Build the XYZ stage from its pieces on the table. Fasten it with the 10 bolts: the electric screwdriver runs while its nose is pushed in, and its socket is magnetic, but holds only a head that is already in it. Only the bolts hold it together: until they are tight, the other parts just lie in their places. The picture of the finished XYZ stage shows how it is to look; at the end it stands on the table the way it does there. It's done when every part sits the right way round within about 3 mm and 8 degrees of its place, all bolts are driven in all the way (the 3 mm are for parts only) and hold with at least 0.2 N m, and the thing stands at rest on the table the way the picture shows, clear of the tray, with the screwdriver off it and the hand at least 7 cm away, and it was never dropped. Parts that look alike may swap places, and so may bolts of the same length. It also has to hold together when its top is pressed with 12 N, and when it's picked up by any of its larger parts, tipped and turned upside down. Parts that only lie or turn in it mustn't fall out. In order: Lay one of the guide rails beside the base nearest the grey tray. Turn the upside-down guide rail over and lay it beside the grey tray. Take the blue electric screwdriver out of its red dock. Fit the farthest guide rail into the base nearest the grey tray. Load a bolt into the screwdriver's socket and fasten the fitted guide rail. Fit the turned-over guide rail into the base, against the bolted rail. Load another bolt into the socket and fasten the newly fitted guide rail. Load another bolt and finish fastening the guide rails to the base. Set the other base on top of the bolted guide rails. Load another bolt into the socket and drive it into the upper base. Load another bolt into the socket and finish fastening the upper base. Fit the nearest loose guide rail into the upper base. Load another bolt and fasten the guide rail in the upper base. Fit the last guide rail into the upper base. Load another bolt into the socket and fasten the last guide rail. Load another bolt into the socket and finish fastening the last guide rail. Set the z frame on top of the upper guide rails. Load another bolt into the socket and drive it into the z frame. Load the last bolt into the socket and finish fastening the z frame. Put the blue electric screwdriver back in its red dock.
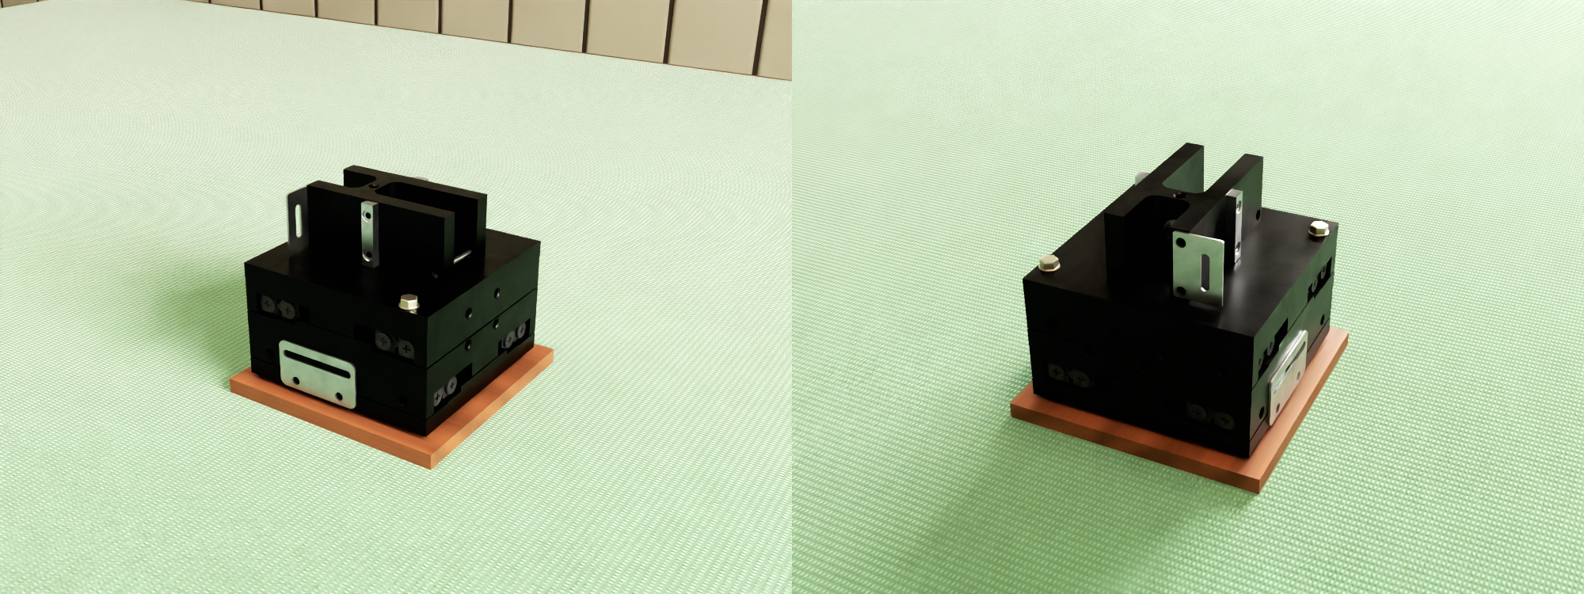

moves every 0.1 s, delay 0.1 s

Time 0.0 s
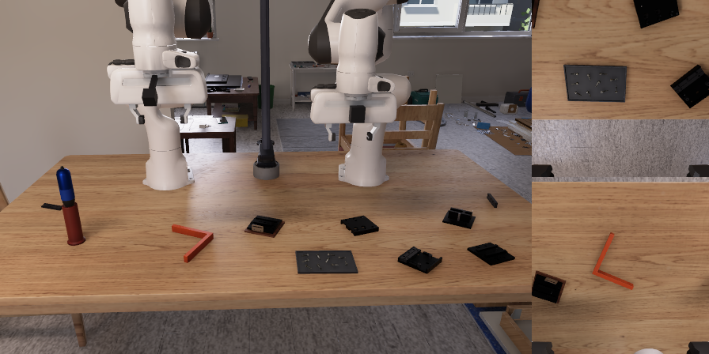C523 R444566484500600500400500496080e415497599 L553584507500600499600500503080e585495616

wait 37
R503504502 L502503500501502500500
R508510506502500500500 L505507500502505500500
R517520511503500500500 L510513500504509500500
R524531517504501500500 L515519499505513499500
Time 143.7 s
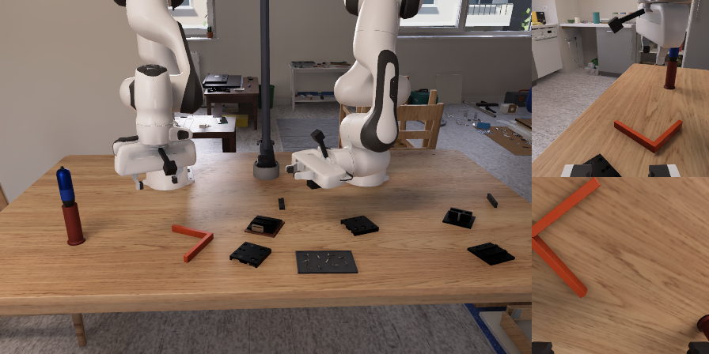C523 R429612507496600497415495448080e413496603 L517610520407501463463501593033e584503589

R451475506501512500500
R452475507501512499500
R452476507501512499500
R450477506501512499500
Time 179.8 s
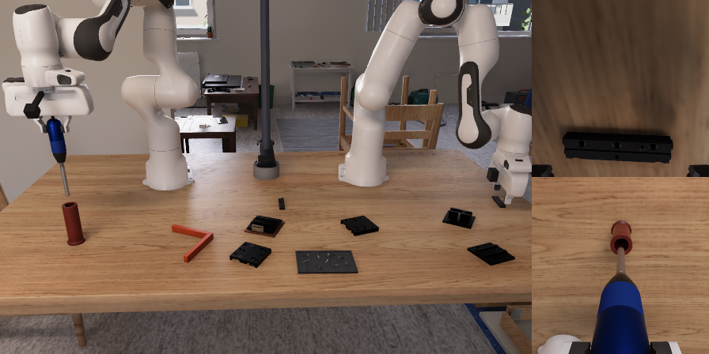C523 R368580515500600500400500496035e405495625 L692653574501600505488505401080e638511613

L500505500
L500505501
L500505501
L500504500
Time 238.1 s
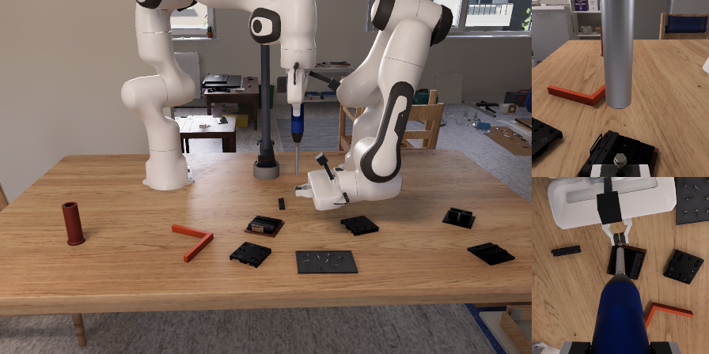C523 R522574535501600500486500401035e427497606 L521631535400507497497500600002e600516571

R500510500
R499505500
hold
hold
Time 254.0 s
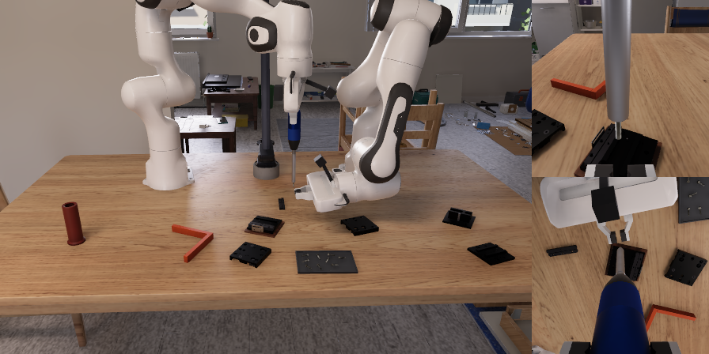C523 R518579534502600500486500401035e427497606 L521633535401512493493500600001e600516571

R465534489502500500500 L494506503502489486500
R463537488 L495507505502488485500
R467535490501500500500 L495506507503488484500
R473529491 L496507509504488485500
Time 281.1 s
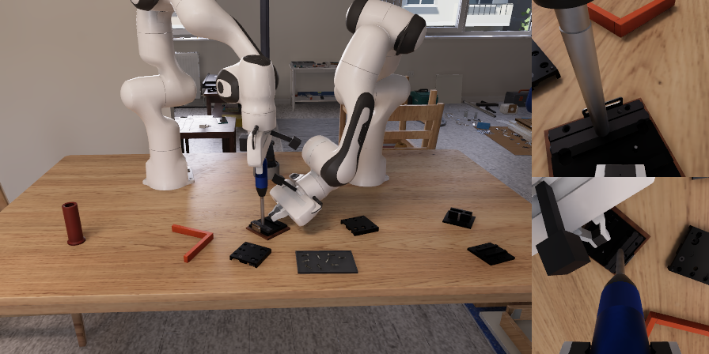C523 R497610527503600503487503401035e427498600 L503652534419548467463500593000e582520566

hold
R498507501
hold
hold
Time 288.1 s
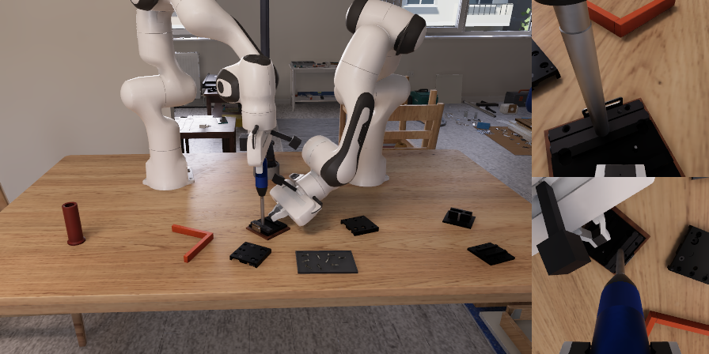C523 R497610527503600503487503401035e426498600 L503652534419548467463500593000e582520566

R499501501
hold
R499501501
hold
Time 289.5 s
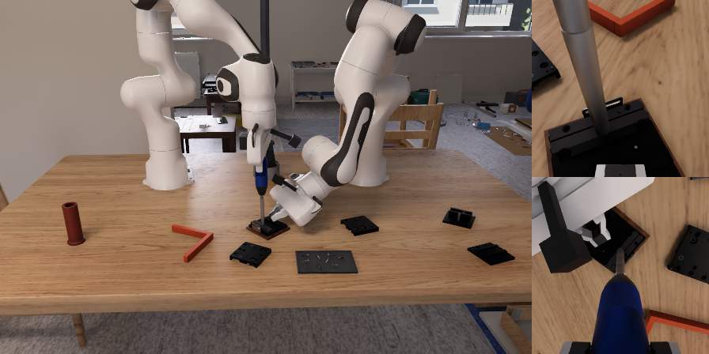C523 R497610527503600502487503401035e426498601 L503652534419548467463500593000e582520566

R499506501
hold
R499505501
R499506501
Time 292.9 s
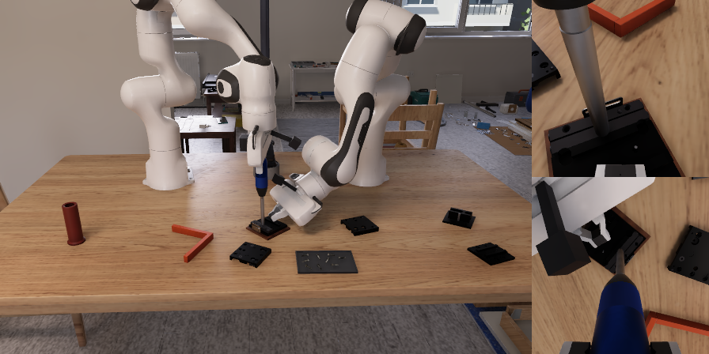C523 R497611527503600503487503401035e427498600 L503652534419548467463500593000e582520566

hold
hold
hold
hold
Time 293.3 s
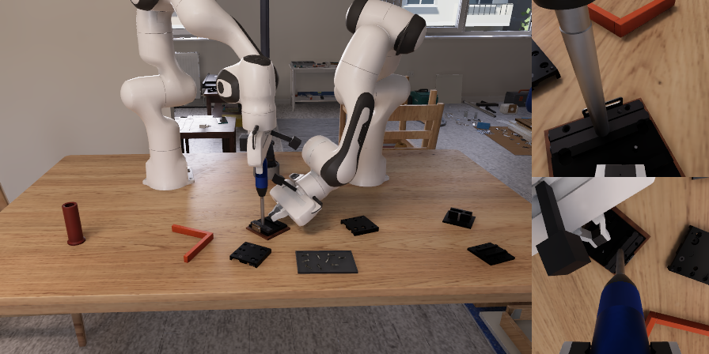C523 R497611527503600503487503401035e427498600 L503652534419548467463500593000e582520566

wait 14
R499505501
R498503501
R498498501
R498492501
R499488501
R499482501
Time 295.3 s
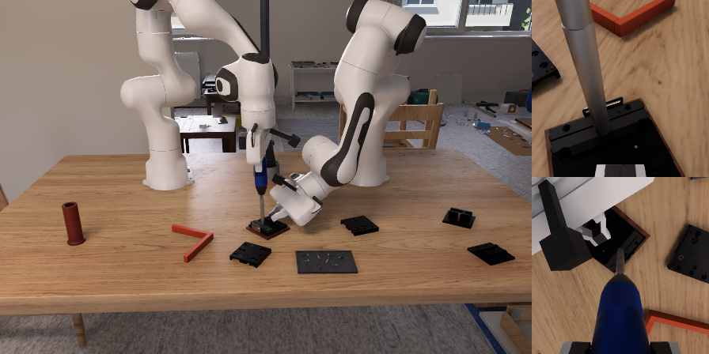C523 R496609527503600503487503401035e426498601 L503652534419548467463500593000e582520566

R501481499
R500482499
R495483499 L501501501
R487483497 L503497502
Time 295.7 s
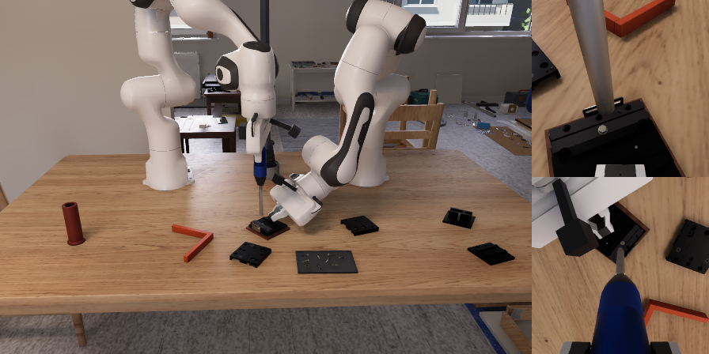C523 R496601528502600503487504401035e424497604 L503652534419548467463500593000e582520566

R473485495 L506491502
R460486492499500501500 L509484503
R451487491 L509482503500503497540
R448488491499501501500 L507485501501507493540
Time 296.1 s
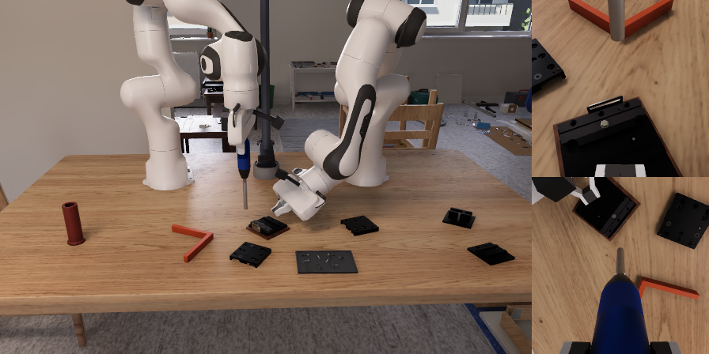C523 R483596525501600502487503401035e419495611 L507647536419549468463500593000e582516570

R448487490e487499522 L503490499503513488540
R449487491 L500496497504518483540
R452487491499500501500 L498500494503521480540
R457489492 L498502492501520480540
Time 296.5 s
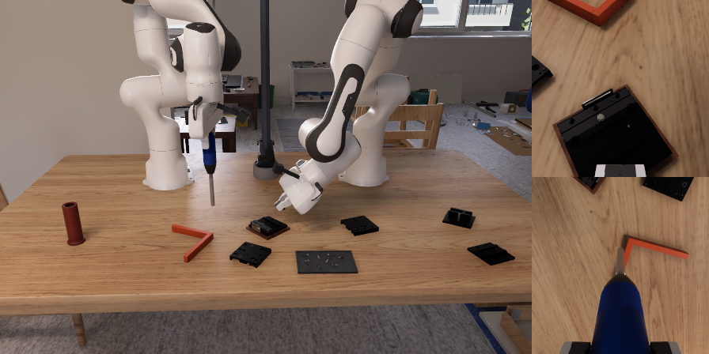C523 R461590521501600502487502401035e412495619 L508644535426565487484501599000e582512576

R461490493 L497503492500519482540e485500503
R465491494 L496502493498520483540e475496512
R469492494499500501500 L496501492496523482540e470495517
R476494495 L496500491495525482538e471497517
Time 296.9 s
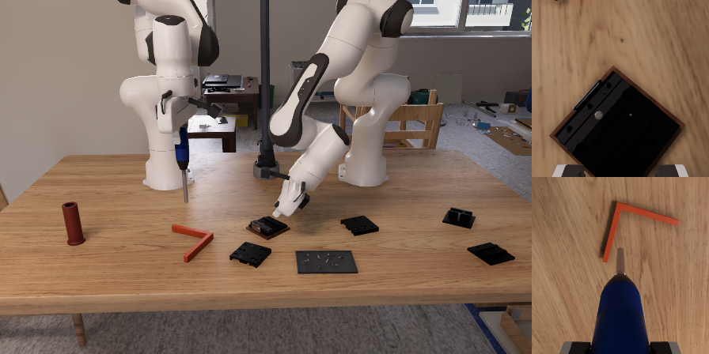C523 R444587518501600501487501401035e409495625 L507645532444583507515502599049e576512577

R486496497 L496500491493527483500
L496500489491529485500
R500500499 L496501489491531487500
R500500499 L496501489491532489500
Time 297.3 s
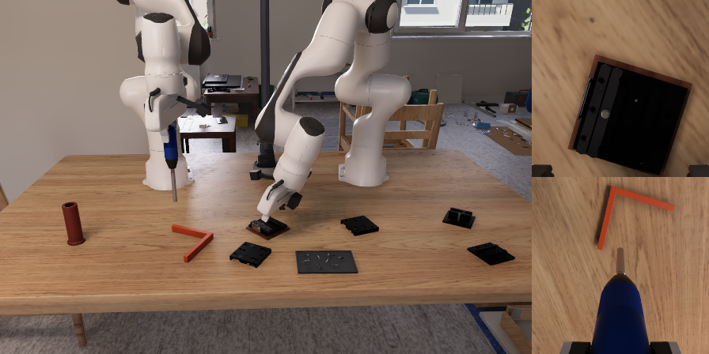C523 R439585517500600500487500401035e408495626 L505645527470594517555502584080e566511582

L495500488491532492500
L495500487492532494500
L495501487492533496500
L494501487493534498500
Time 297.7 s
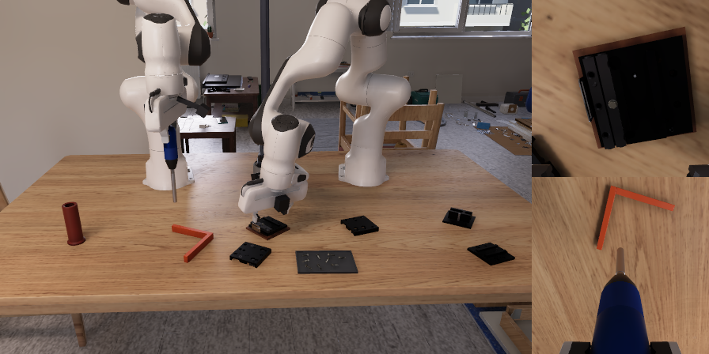C523 R439586517500600500487500401035e408495626 L503645522489598515588502547080e561514581

L494501487495534499500
L494500487496533500500
L494500488497533501500
L494500488498533501500
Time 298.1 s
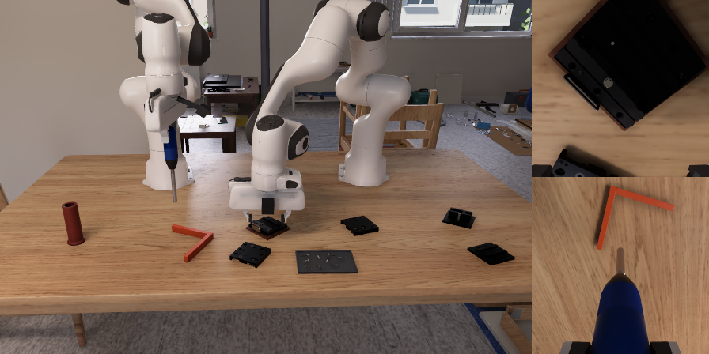C523 R439586517500600500487500401035e408495626 L500645517497599511600503497080e560517578

L494499487499534501500
L494500488500534501500
L495500488500533501500
L495501488501533500500
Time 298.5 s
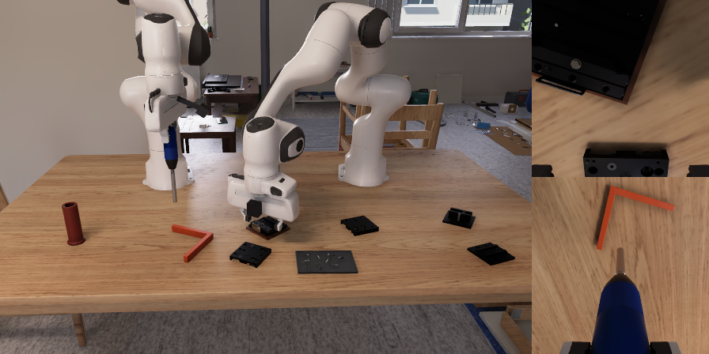C523 R439586517500600500487500401035e408495626 L498645511502600510585504447080e560520574

L494500487501534500500
L494500488500534500500
L494500487500533501500
L493500487500533501500
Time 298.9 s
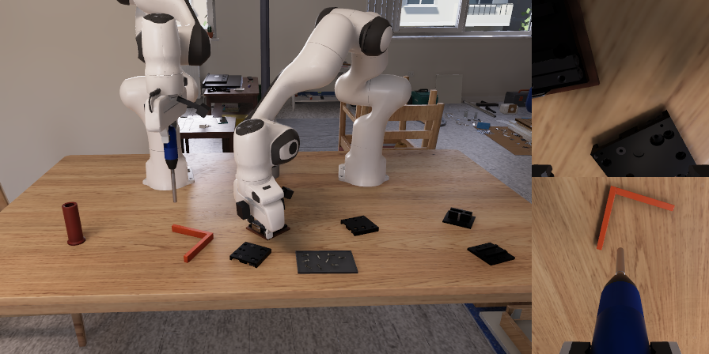C523 R439586517500600500487500401035e408495626 L495645506507599508547504412080e560524570

L494500486500533502500
L493500488500534503500
L494501487501534503500
L493501488501533504500
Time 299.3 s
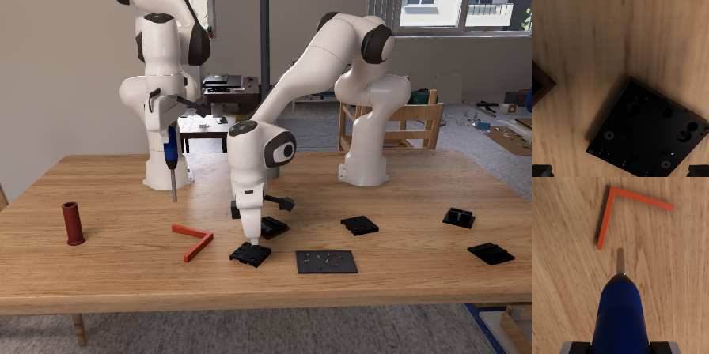C523 R439586517500600500487500401035e408495626 L493645500507600505497505400080e561528566

L494503488501530505500
L495507490501525505500
L497513494502515504500
L498515497501507502500
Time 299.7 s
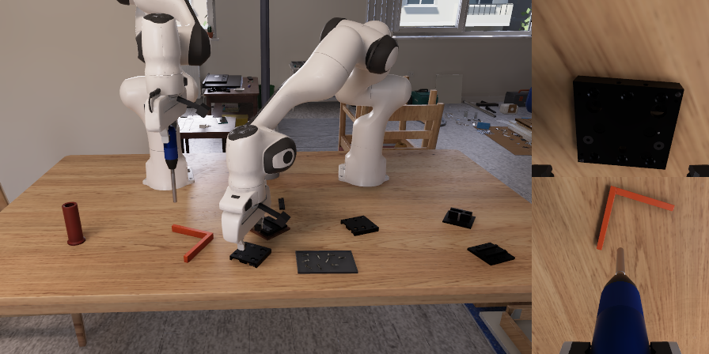C523 R439586517500600500487500401035e408495626 L490648496503600504456505411080e563533561

L499512499
L499506500
hold
hold
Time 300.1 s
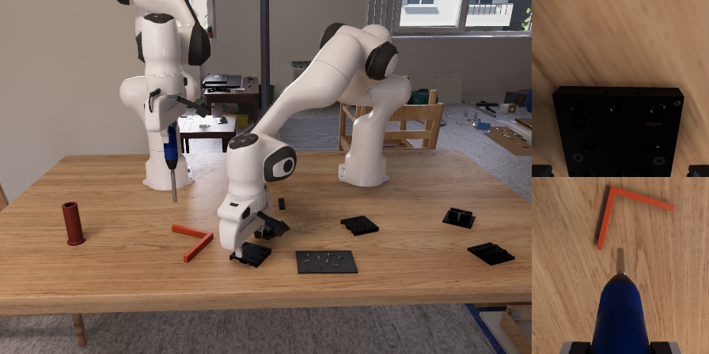C523 R439586517500600500487500401035e408495626 L490652495502600505453505412080e563537559

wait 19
L500501500
L500502500
L500504500
L500505499
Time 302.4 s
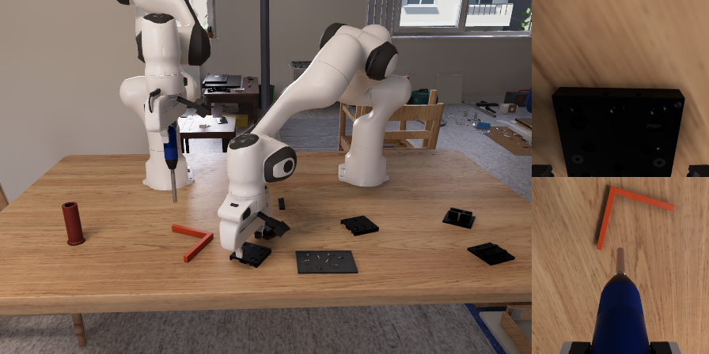C523 R439586517500600500487500401035e408495626 L490652495502600505453505412080e563537559

L501506499
L501505500500499500500
L501505500
L500504500
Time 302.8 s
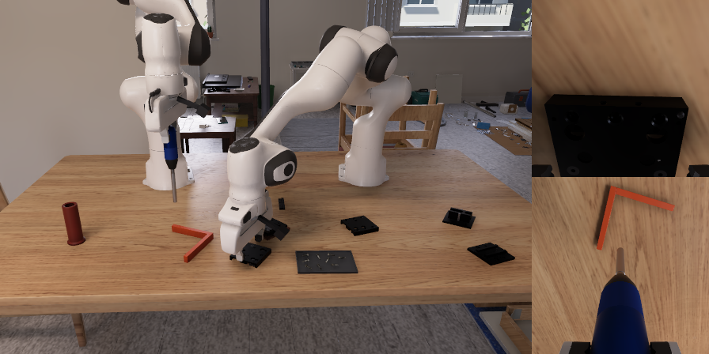C523 R439586517500600500487500401035e408495626 L490654495502600505453505412080e563538558

L500504499
L500503500
L501503500
L500502500
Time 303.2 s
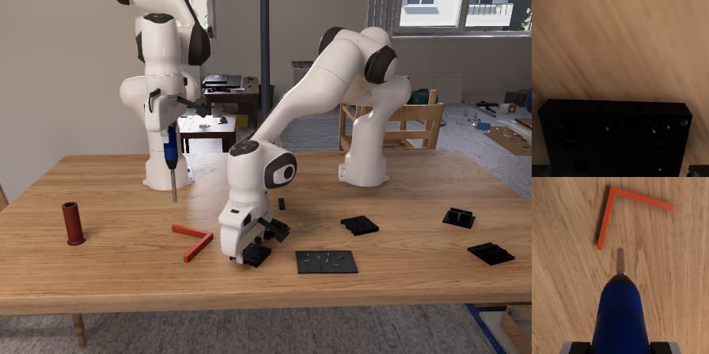C523 R439586517500600500487500401035e408495626 L490656495502600505454505412080e562539558

L500502500
hold
L501501501
L502500503
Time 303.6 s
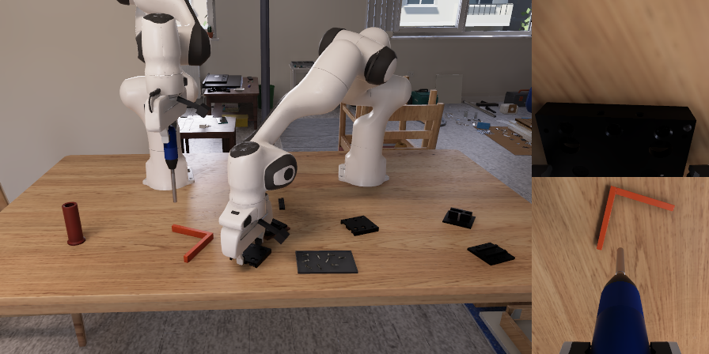C523 R439586517500600500487500401035e408495626 L490657495502600505454505412080e562540558

L502500504499500501500
L501500503498500501500
L501501502498500501500
L501502502498500501500
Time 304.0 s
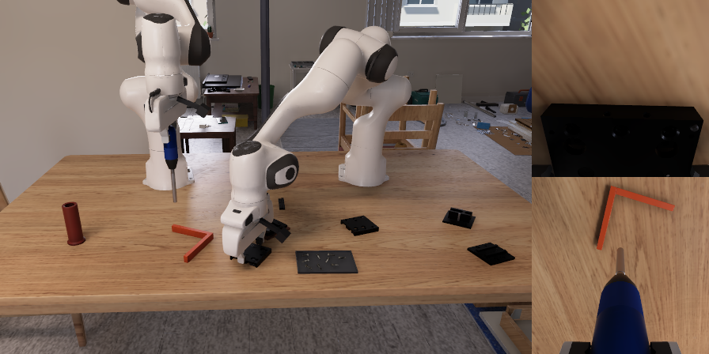C523 R439586517500600500487500401035e408495626 L491657496501600503454503411080e563538558

L501502502498500501500
L501502503498500501500
hold
L501501501
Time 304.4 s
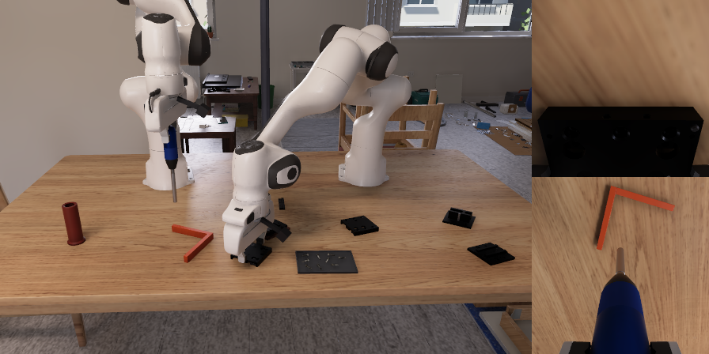C523 R439586517500600500487500401035e408495626 L491657497500600500454500411080e563537559

hold
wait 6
L500500500500500500490
hold
hold
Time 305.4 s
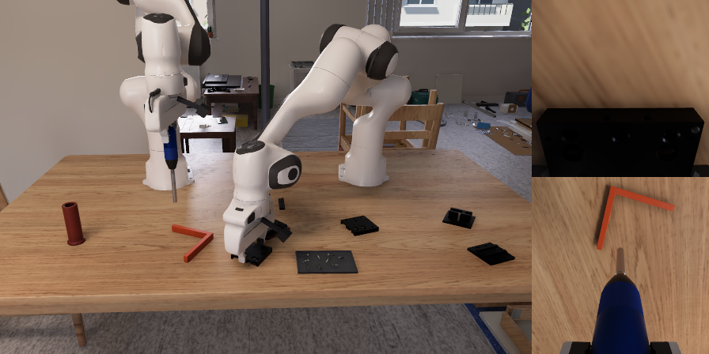C523 R439586517500600500487500401035e408495626 L491658497499600500454499411080e563537559

hold
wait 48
L500497500
L500493500
L501486502500498500500
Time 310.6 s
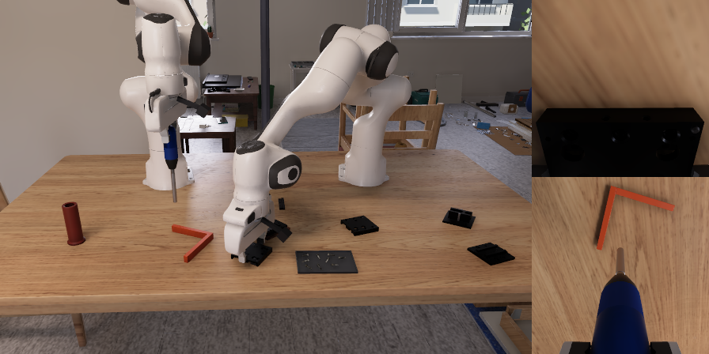C523 R439586517500600500487500401035e408495626 L491657497500600500454499411080e563537559

L502479505500494500500
L504474514499486500500
L507474524500476499500
L509478532500470498500
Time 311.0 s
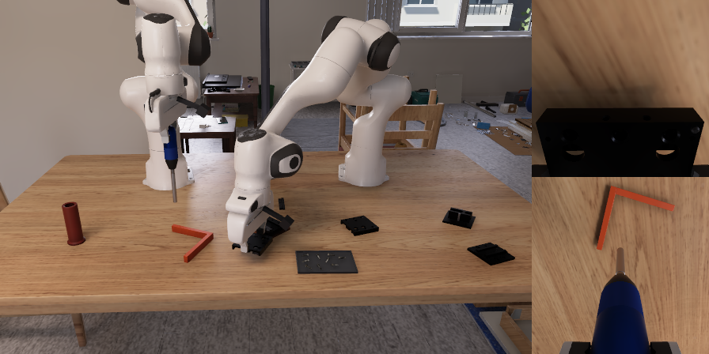C523 R439586517500600500487500401035e408495626 L492649500499600499464499407080e564530563

L511482534501467498500
L511487535501466498500
L511491534501466498500
L510497536501467498500
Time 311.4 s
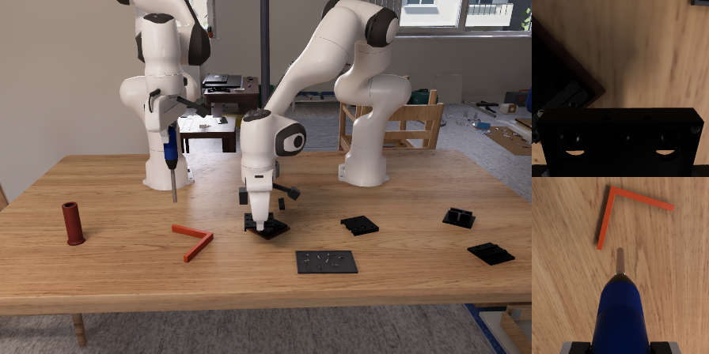C523 R439586517500600500487500401035e408495626 L497642514501600499512499401080e565518574

L511502536501466498500
L510509531501470498500
L507514524501477498500
L504516515501486499500
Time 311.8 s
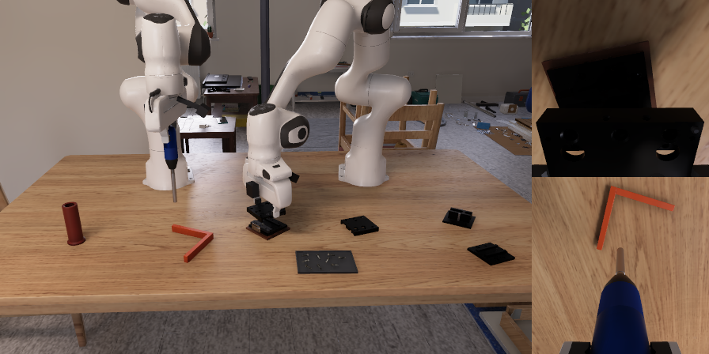C523 R439586517500600500487500401035e408495626 L501642529503600501558499418080e564512583

L501514507501494500500
L501509501
hold
L499500499
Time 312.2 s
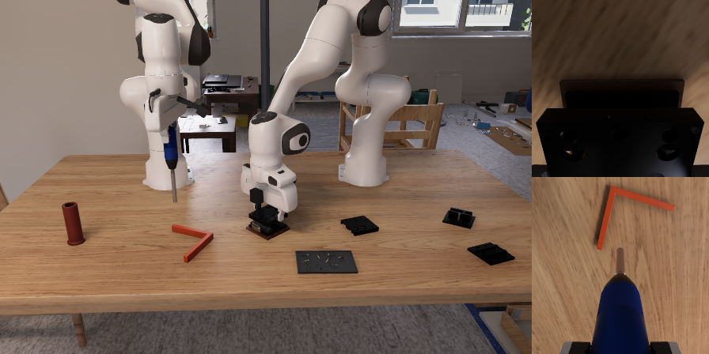C523 R439586517500600500487500401035e408495626 L502649533504600503568500427080e562513581

hold
hold
hold
L500499500
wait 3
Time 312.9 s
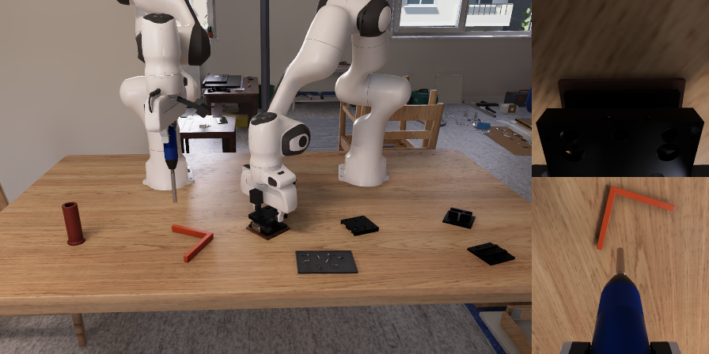C523 R439586517500600500487500401035e408495626 L502649533503600503568500427080e562514581

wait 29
L500500500
L500501499
L501503499500499500500
L501504500
L501504501
hold
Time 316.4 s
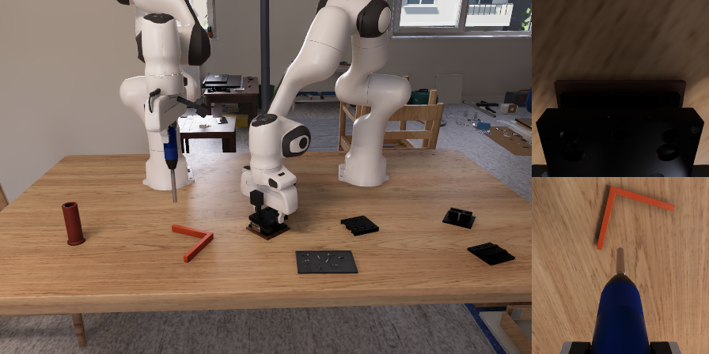C523 R439586517500600500487500401035e408495626 L502650532503600503569500427080e561514581

L501500500
hold
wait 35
L499500499
L498501498
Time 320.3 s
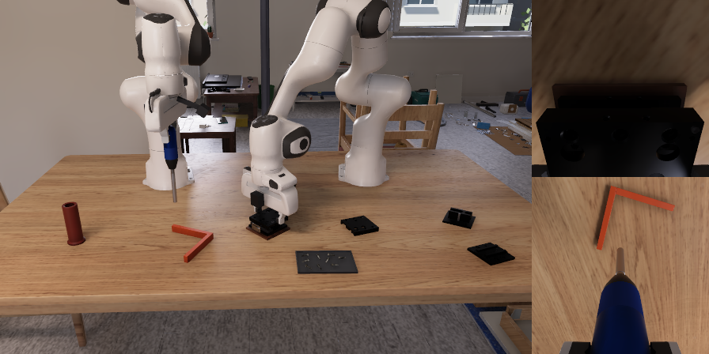C523 R439586517500600500487500401035e408495626 L502650532503600503569500427080e561514580

L498502498
L499502499
L500502500
L500502500
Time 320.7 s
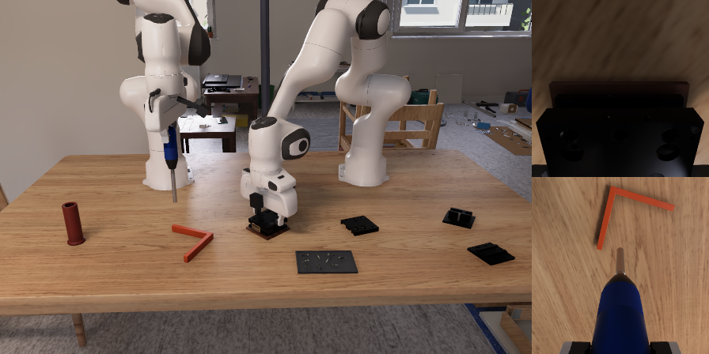C523 R439586517500600500487500401035e408495626 L502651532503600503569500427080e561515580

L500502500
hold
L500502500499500500500
L501502501
L501503501498500501500
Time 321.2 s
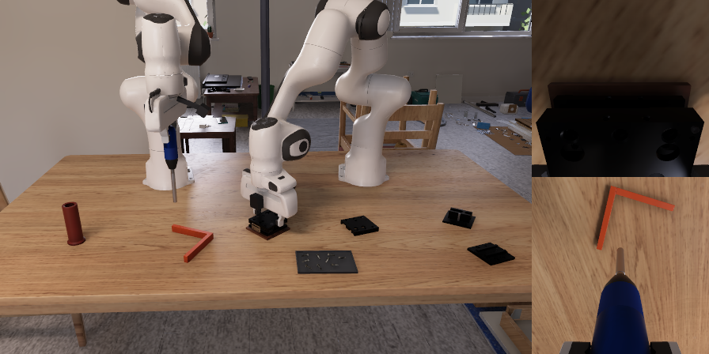C523 R439586517500600500487500401035e408495626 L502652532503600503569500427080e561515579

L500504501498500502500
L501505500498500502500
L501505500498500501500
L501506500498500500500
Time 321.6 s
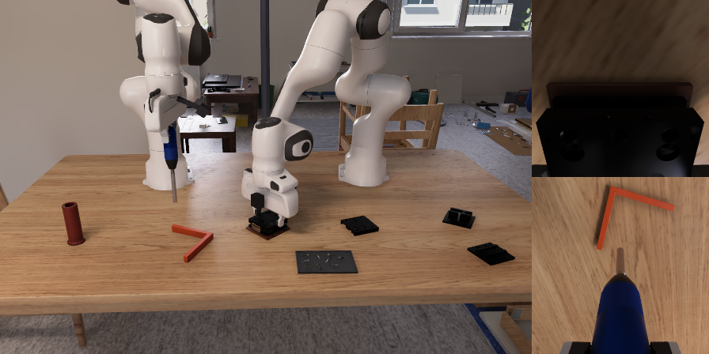C523 R439586517500600500487500401035e408495626 L502652532499600500569501427080e561515580

L500506501
L500507501
L500507500
L500507500
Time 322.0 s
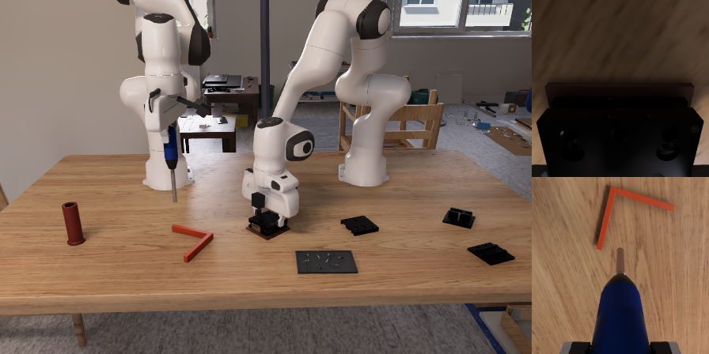C523 R439586517500600500487500401035e408495626 L502652532498600499569500427080e561515580

L501502500
hold
hold
L500502500
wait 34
L500501500
L500500500500500501514
L499499500
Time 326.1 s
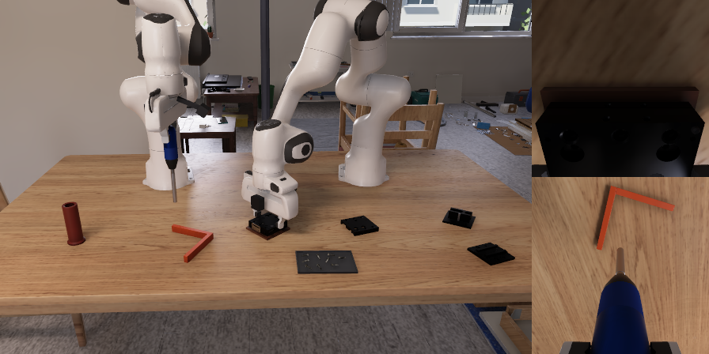C523 R439586517500600500487500401035e408495626 L502654532500600499569499427080e560516579

hold
hold
hold
L500499500501500501500
L500499501503500503500
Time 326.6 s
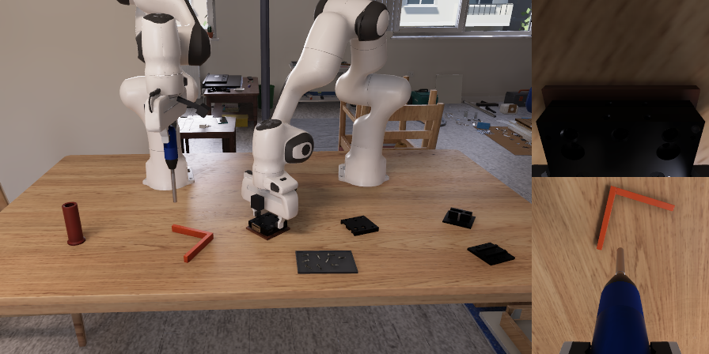C523 R439586517500600500487500401035e408495626 L502654532499600499569500427080e560516579

L500498501504500504500
L500498501504500504500
L499499501504500503500
L499499501503500502500
